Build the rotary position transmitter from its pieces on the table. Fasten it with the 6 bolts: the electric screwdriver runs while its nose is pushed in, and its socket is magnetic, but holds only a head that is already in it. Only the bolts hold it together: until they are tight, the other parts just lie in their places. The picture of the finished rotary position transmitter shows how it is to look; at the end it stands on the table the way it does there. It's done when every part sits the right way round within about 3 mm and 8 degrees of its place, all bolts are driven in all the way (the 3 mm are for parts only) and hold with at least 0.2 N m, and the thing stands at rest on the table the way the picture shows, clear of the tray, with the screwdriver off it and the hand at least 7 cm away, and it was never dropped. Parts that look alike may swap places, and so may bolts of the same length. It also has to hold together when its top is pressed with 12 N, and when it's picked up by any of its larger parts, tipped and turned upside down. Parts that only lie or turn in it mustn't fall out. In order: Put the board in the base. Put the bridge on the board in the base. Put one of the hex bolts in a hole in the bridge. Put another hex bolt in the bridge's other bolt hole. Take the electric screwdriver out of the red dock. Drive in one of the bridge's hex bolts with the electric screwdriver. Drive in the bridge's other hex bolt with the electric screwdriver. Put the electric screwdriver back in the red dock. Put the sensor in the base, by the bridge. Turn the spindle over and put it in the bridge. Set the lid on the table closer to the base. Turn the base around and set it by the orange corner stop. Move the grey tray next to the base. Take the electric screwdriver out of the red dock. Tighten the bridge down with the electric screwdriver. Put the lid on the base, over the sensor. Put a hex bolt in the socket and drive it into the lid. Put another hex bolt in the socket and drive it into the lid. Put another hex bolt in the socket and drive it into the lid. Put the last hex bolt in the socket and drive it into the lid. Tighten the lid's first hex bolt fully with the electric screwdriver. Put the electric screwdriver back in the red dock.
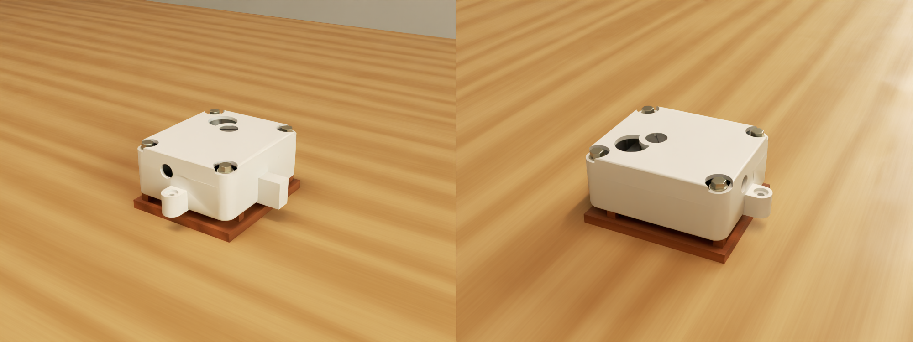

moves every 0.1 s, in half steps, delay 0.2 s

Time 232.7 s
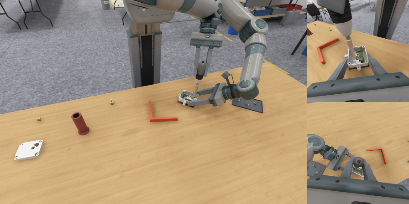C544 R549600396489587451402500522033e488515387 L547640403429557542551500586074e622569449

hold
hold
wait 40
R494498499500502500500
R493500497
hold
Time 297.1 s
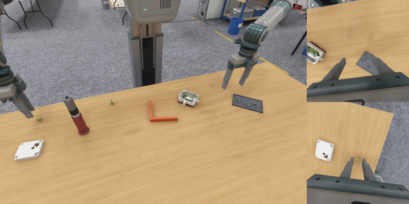C544 R358632373500600500459500591033e340524446 L602626411500600500596500529098e657537472

R507500494500424500500
R505500497500424502500
R506502499500422502500
R507502496500424500500
R507508496500428500500
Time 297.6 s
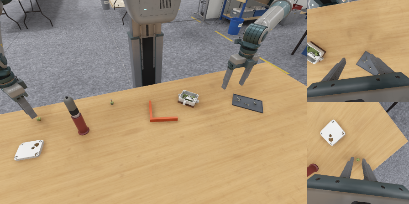C544 R359632372500600500420500560033e340523444 L602626411500600500596500529098e657537472

R505510497500440500500
R504508499500462500500
hold
hold
hold
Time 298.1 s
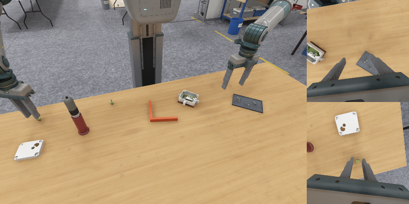C544 R361634371500600500401500515033e341523441 L602626411500600500596500529098e657537472

hold
hold
hold
hold
R500496502
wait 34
R500498502500500500494
R503506512
R505516521498498500500
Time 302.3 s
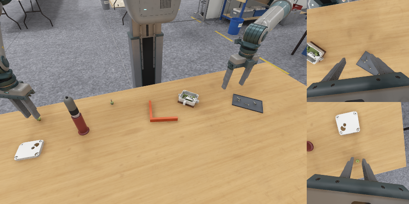C544 R361634371500600500401500514033e341523441 L602626411500600500596500529098e657537472

R504526526
R503530520
R503530512500498500500
R501526506
R500516502
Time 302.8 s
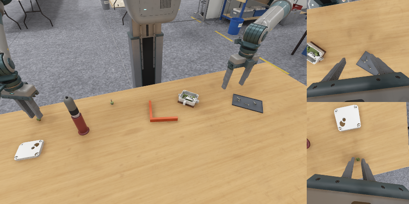C544 R361638374500600500401500513027e341523442 L602626411500600500596500529098e657537472

hold
R500500502
hold
R502498501500500500472
R502498501
hold
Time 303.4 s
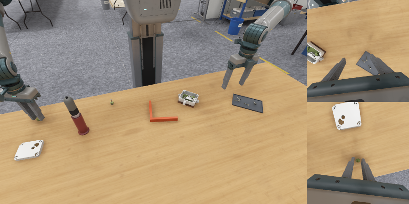C544 R361642374500600500401500513027e342524440 L602626411500600500596500529098e657537472

hold
hold
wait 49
R500486502
R500464502
R502436501
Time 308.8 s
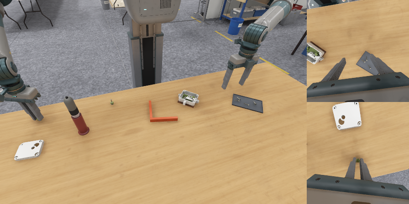C544 R361642374500600500401500513015e342524440 L602626411500600500596500529098e657537472

R503410503500502500500
R503388503500506500500
R501374504502508500500
R505368505502512500500e489502542
R514366505502516500500
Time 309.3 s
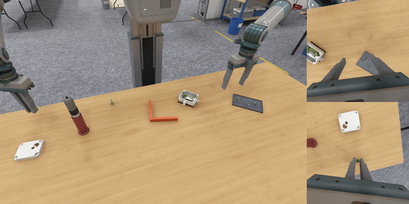C544 R361629374500600500401500514015e339522447 L602626411500600500596500529098e657537472

R532372507504522499500
R558382509504526499500
R584404515505530497500
R605430519503532497500
R618454522505536497500
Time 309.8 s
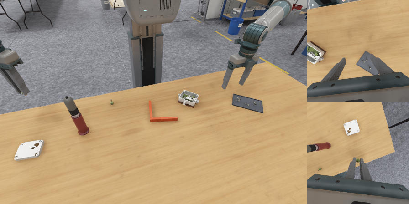C544 R367600375500600501404500528015e338522454 L602626411500600500596500529098e657537472

R626474522506536499500
R628486521506538499500
R630492521505538497500
R631494523505538497500
R631492525505538497500e530490417
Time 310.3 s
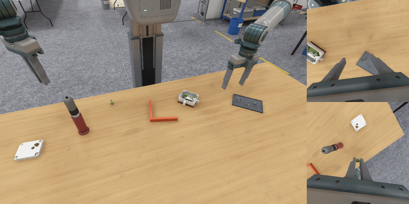C544 R392592379502600504415499552015e340521446 L602626411500600500596500529098e657537472

R631492525506538499500
R633492526506538499500e542482406
R633494526506538499500 Le500504500
R632494529506538499500e556482399
R630496527506538499500 Le500508500
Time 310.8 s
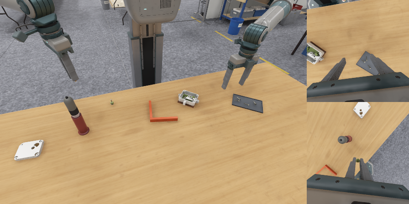C544 R420591383504600507432498574015e346519429 L602626411500600500596500529098e657537472

R629492525506538499500e572474397
R629494525506538499500
R631488525506538499500
R633490526506538499500e601482396
R633492524506538499500
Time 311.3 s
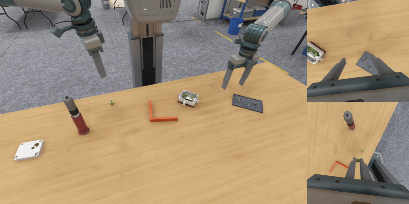C544 R445590388506599509453495588015e360516407 L602626411500600500596500529098e657537472

R631492523506538501500
R629492523506538501500e620488415
R629492523506538501500
R629492525506538501500
R629490525506538501500
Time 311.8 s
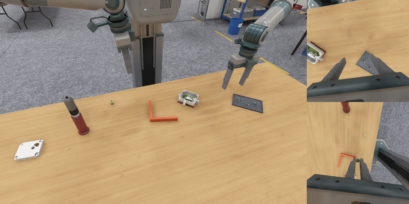C544 R473589393508599512479490597015e383513386 L602626411500600500596500529098e657537472

R628492528508538500500e629492445
R627492526508538500500
R629492523506538501500
R629494523506538501500 L499500502
R629494525506538501500e630498478
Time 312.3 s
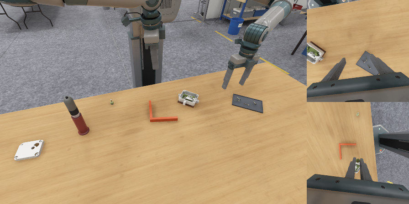C544 R500587397510598515506484599015e410510373 L602626411500600500596500529098e657537473

R627500526509538502500
R625512524507536503500
R618532522507534503500
R603558519506532501500
R579586514506528501500
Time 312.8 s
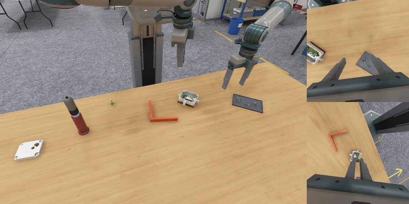C544 R530588403512598518536479591015e438510368 L602626411500600500596500529098e657538473

R553608508504526499500e554572504
R528618506504520499500
R509618504502516500500
R500612500502512500500
R498600500500508500500
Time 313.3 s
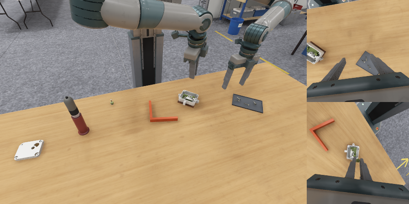C544 R545608405514597520553476581015e455522368 L602626411500600500596500529098e657537473

R498586499500506500500
R496576499
R496562499
R496548501
R498534500
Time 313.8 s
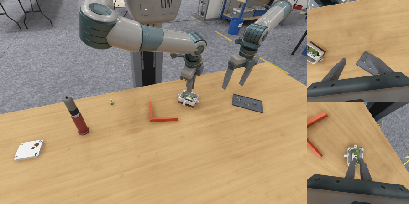C544 R545628405515597520557475578015e456537369 L602626411500600500596500529098e657537473

R499518502e506508501
hold
hold
hold
hold
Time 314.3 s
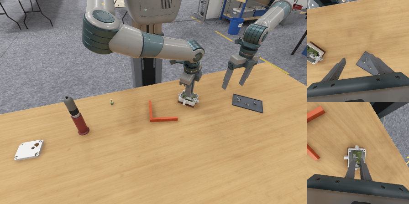C544 R545633405515597519557476578015e457541370 L602627411500600500596500529098e657537473

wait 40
R497500503
R497502503500502500500
R497504503
R497504503
R498504500
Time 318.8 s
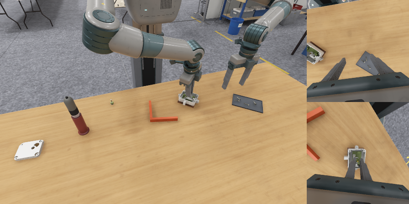C544 R545634405515597520557476578015e457541370 L602626411500600500596500529098e657537473

R498504500
R498506500
R499508502
R499508502
R496510501
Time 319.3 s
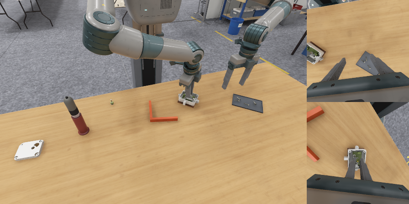C544 R545635405515597520558476578015e457542370 L602626411500600500596500529098e657537473

R496508501
R496506501
R496504501
R496502499
R496502499497500503500
R496502499493500506500
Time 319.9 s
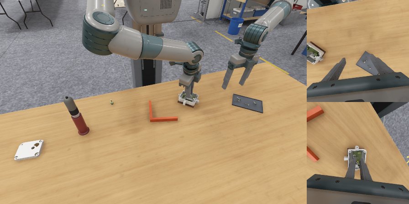C544 R545635405515597520558475578015e457542370 L602626411500600500596500529098e657537473

R498502500490500509500
R500500502486500509500
R501500504484500512500
R501500504484500512500
R501502504484500512500
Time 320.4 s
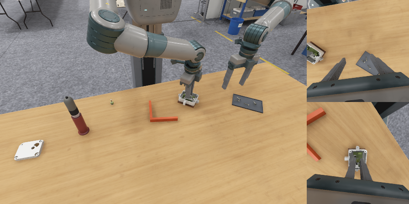C544 R544636405510599514559483579015e461541371 L602626411500600500596500529098e657537473

R499502504484500512500
R499504504486500509500
R499504504489500507500
R499502502493500504500
hold
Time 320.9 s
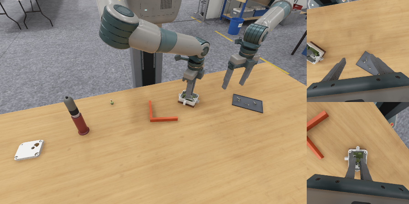C544 R545637405502600503560497580015e470538372 L602626411500600500596500529098e657537473

hold
hold
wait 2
Re461606517
hold
R494502501500500500514
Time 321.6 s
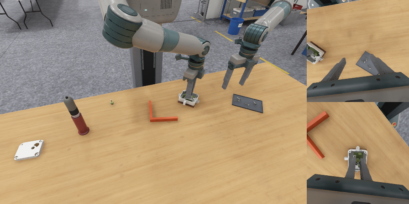C544 R545637405500600500560499580015e473538373 L602626411500600500596500529098e657537473

R495500497498500500507
R498500500
hold
R499492502
R498478500
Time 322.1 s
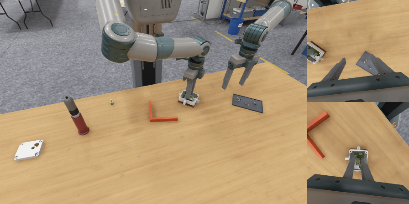C544 R545637405500600500560500580022e468551375 L602626411500600500596500529098e657537473

R498458500
R499444502
R499444502
R499462502
hold
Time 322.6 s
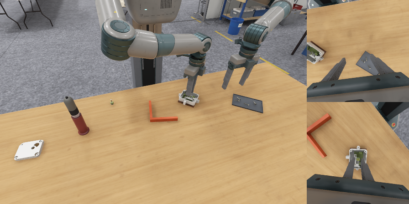C544 R545633405500600500560500580022e468548374 L602626411500600500596500529098e657537473

R496494501
hold
hold
hold
hold
hold
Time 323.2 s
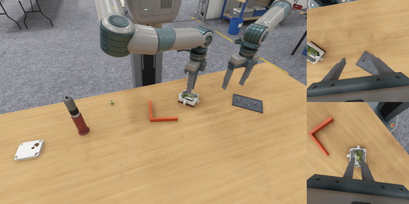C544 R545627405500600500560500580022e468545373 L602626411500600500596500529098e657537473

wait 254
R498496500500500500503
R492482500
R481462496500496498500
R455450484500488498500
R428452472500478500500
R409466462502464500500
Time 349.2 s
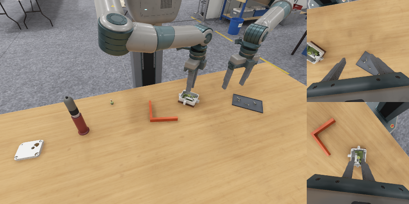C544 R544625405500600500559500581025e467544373 L602626411500600500596500529098e657537473

R398480458502450500500
R396492459502440500500
R396498459500436502500e395470492
R396500461500434502500
R394502461500434502500
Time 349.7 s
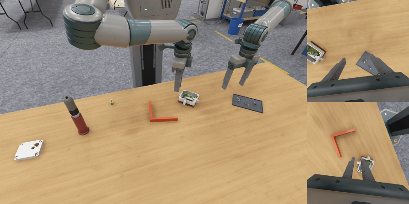C544 R524618397501600501531499595025e447537369 L602626411500600500596500529098e657537473

R393502463500434500500
R390506470500434500500
R388508477500434500500e392478519
R389508483500432500500
R391508491500432500500
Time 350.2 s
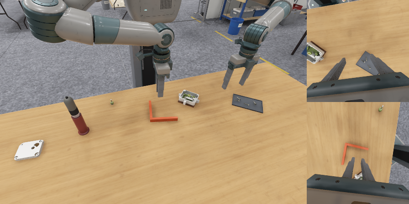C544 R505619389500600501487500599025e424532370 L602626411500600500596500529098e657537473

R393506500500432502500
R391504509500434502500
R391504517500434502500e401480544
R390504522500434500500
R390506524500434500500
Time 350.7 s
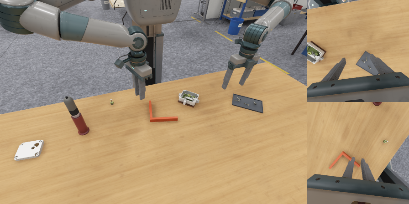C544 R479621388500600500438500578025e401528376 L602626411500600500596500529098e657538473

R393512525500436500500
R397512526500438502500
R403514525500448502500
R409520523500458502500
R423528522500470500500
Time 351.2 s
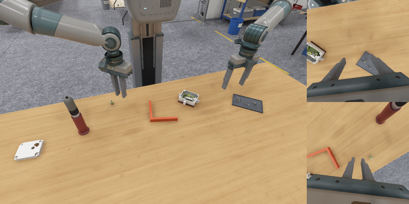C544 R457623392500600500409500541025e379525388 L602626411500600500596500529098e657536473

R437536519500478500500
R456540514
R474540510500494502500
R487530505
R495516505
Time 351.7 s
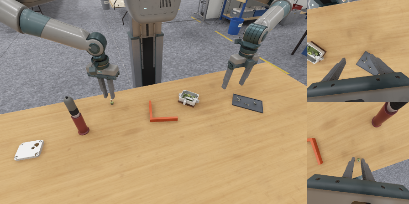C544 R443630396500600500403500523025e366526400 L602626411500600500596500529098e657536473

hold
hold
hold
hold
hold
hold
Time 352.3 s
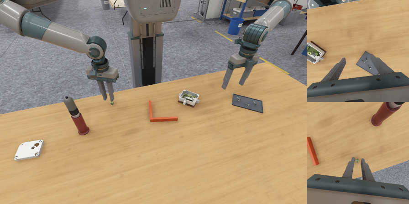C544 R442633396499600501403499523025e366528401 L602626411500600500596500529098e657536472

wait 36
R501500504500500498494
R504506516
R504516528
R504526528500498500500
R505532519
R502532510
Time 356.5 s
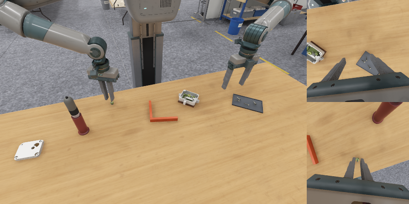C544 R442635399500600501403500523019e366529401 L602626411500600500596500529098e657536472

R501526506
R499516504
R500506502498500499500
hold
hold
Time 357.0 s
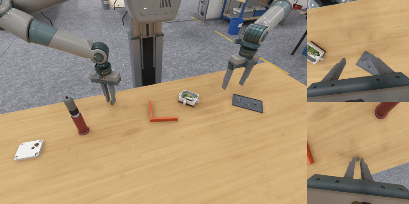C544 R443640401500600501402500522019e368533400 L602626411500600500596500529098e657536472

R500498502500500500500
R499498502500500500480
hold
hold
hold
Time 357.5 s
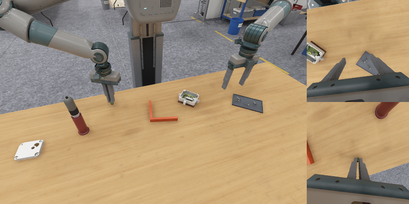C544 R443640401500600500402500522005e368533400 L602626411500600500596500529098e657536472

hold
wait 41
R500486502
R499466502
R510440498501502498500
R524420490502502491500 L500498502500500500460
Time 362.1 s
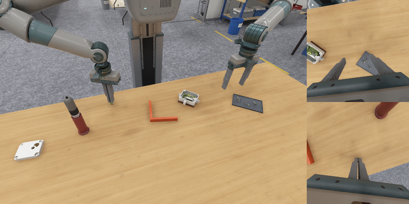C544 R442640401500600500402500522004e367533400 L602626411500600500596500529098e657536472

R549418474508504480500e492456502 L499484502499500502460
R575424462511508467500 L497460503497498507460e507484513
R591440452518512455500e491474506 L490438500494494520472
R599448448520514446500 L478420495492488535500
R601460450523514439500 L466420496489482550500
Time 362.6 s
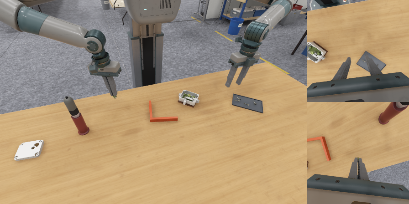C544 R451625396513599504404511526004e365525401 L601623411498600499595502530041e658536473

R606460453522514437500 L454422494486480563500e524482585
R607464458524514437500 L443432493487478569500
R610466468527514438500 L436442490488478573500
R610468480527514438500 L427452488491478574500
R613468492529512438500 L425460487491480574500
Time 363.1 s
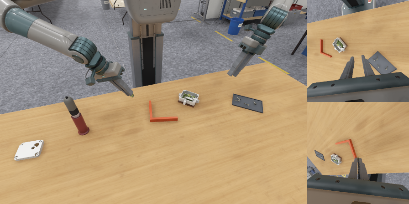C544 R473616386553583517419544539004e364526403 L593607410461591489582540540030e662531488

R612466507529512438500 L421466486493482574500
R611466519531510439500 L418472484495482575500
R611468527531510439500e536614504 L416476485497484575500
R611472534531508439500 L418480484499486576500
R607474535531506441500 L418486484499490574500
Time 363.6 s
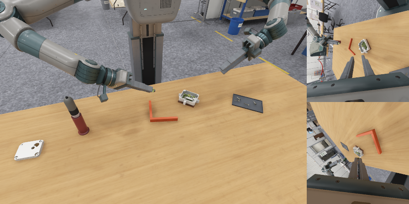C544 R497609386584548526446563556004e368540401 L577600407422558477544577546030e663538498

R605476535529506448500 L420490484501492574500
R598476535525504457500 L420498484499494566500e446632490
R592480534517502467500 L420504484501494555500e435638493
R583484532511502479500e560582513 L425512485501496539500e433626495
R575490530 L431518485501498522500e439602492
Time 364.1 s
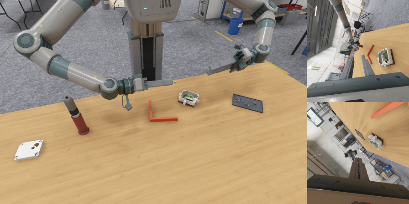C544 R519604392595509529472565571004e379566403 L560598403405513472498588548030e656559497

R561494525503502495500 L443522487e449578491
R550496519501500498500 L454522488
R534498513 L468516493e470542495
R520498508
L492502500
